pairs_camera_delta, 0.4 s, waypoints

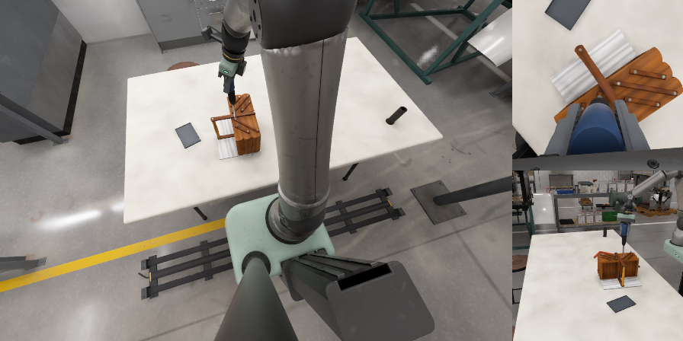R -102 -317 638, -25 31 92, 31 -87 38, 34. Base. Camera 799, 0 -40 -91

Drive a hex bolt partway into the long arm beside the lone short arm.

position x=+1 y=+1 z=+2 grip=-10
